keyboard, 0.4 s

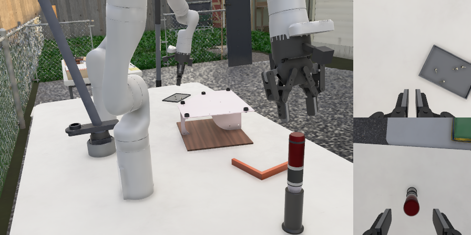R 230 224 675, 9 97 -21, -93 0 -37, 60. L -13 386 1725, -19 98 6, 7 -5 100, 10. Camera 510, -2 32 95, 100 6 0

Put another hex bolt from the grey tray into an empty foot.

L> a16 f24 w52 k1 q12 l8
